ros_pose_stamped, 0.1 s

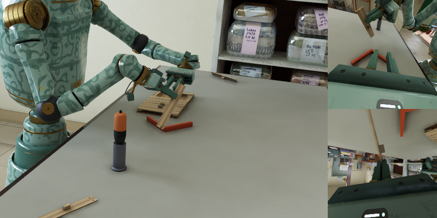R 568 -84 161, 75 40 -53, -59 76 -26, 2. L 516 93 134, -16 -95 -28, -99 16 0, 24. Base. Camera 897 -1514 643, -23 91 -34, 96 26 6
right_pose: {position: {x: 0.5683, y: -0.0840, z: 0.1606}, orientation: {x: -0.342, y: 0.805, z: 0.045, w: 0.483}}
right_gripper: {position: 0.0025}
left_pose: {position: {x: 0.5161, y: 0.0932, z: 0.1339}, orientation: {x: 0.517, y: -0.609, z: 0.389, w: 0.458}}
left_gripper: {position: 0.0235}
base: {forward: 0.0000, left: 0.0000, turn_left: 0.000}

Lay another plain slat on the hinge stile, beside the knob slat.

right_pose: {position: {x: 0.5616, y: -0.0710, z: 0.1703}, orientation: {x: -0.264, y: 0.815, z: 0.049, w: 0.514}}
right_gripper: {position: 0.0000}
left_pose: {position: {x: 0.5229, y: 0.0672, z: 0.1413}, orientation: {x: 0.550, y: -0.541, z: 0.414, w: 0.484}}
base: {forward: 0.0000, left: -0.0002, turn_left: 0.000}
